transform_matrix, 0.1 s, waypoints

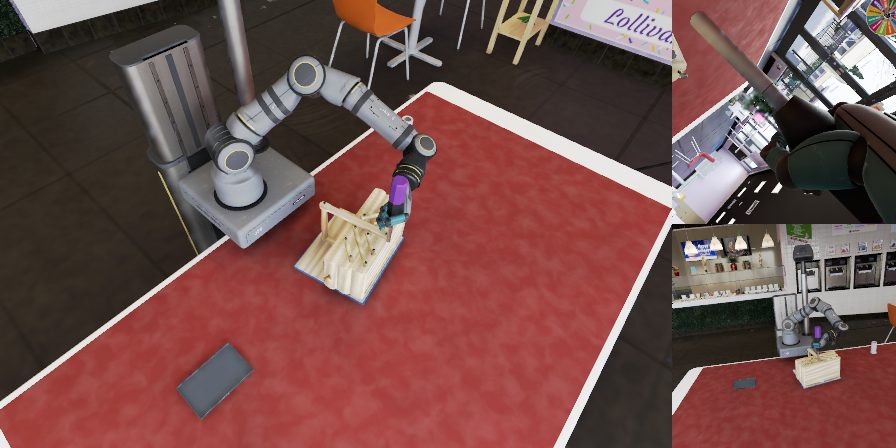R 473 65 276, -35 -93 -12, 94 -34 -10, 0, tips 30 55 86, 16 28 62, 5 28 61. Base. Camera 761 -390 946, -40 46 -79, 74 67 1
matrix: -0.055 0.936 -0.347 0.473 0.148 -0.336 -0.930 0.065 -0.988 -0.102 -0.120 0.276; gripper: 0.000; thumb: 0.030 0.055 0.086; index: 0.016 0.028 0.062; middle: 0.005 0.028 0.061
base: 0.000 0.000 0.000

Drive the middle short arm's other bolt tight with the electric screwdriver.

matrix: -0.049 0.937 -0.346 0.462 0.149 -0.336 -0.930 0.035 -0.988 -0.097 -0.124 0.274; thumb: 0.028 0.062 0.081; index: 0.017 0.037 0.041; middle: 0.005 0.037 0.045
base: 0.001 -0.001 0.000
